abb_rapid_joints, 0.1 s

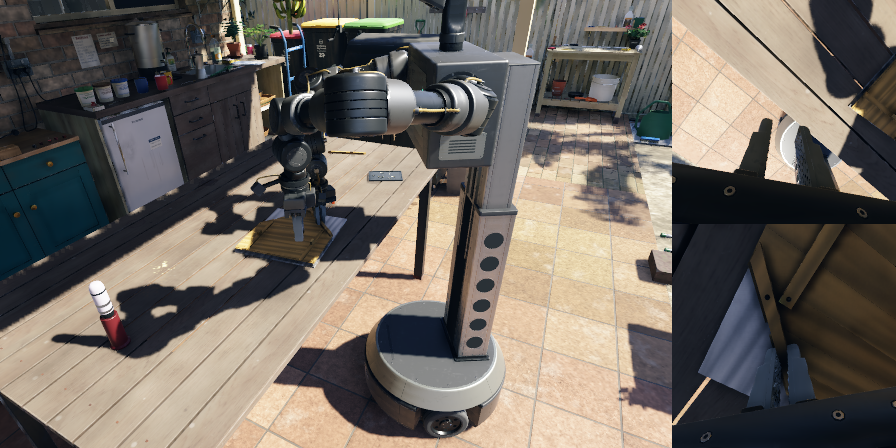R joints 85 5 -124 98 -56 -10 -111, 433 -77 34, 0 0 -100, 92 39 0, 9. L joints 111 47 -118 116 -72 7 -23, 468 329 240, 0 0 -100, 0 -100 0, 25. Torso joints 779. Base. Camera 375 1177 767, 0 -86 -51, -100 2 -4
T_ROB_R: MoveAbsJ [84.6,5.3,-124.4,98.5,-55.7,-10.0,-111.4], vmax, fine, tool0;
T_ROB_R: g_MoveTo 9.2;
T_ROB_L: MoveAbsJ [110.6,46.5,-117.7,116.4,-72.4,7.0,-22.7], vmax, fine, tool0;
T_ROB_L: g_MoveTo 25.2;
Set_torso [779.1];
Set_base [0.0,0.0,0.0];

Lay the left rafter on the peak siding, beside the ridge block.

T_ROB_R: MoveAbsJ [84.4,5.2,-124.5,98.4,-55.7,-10.1,-111.3], vmax, fine, tool0;
T_ROB_R: g_MoveTo 0.0;
T_ROB_L: MoveAbsJ [110.6,46.5,-117.7,116.2,-72.4,7.1,-22.7], vmax, fine, tool0;
